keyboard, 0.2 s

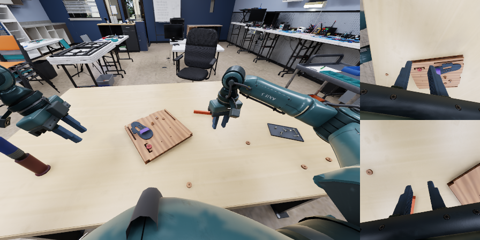R 167 361 371, 0 100 1, -98 0 -21, 32. L -334 298 265, 33 94 8, -21 0 98, 34. Base. Head -12 42. Camera 492, 0 67 75, 100 0 0

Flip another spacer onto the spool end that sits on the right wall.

B 0 -3 -0.1
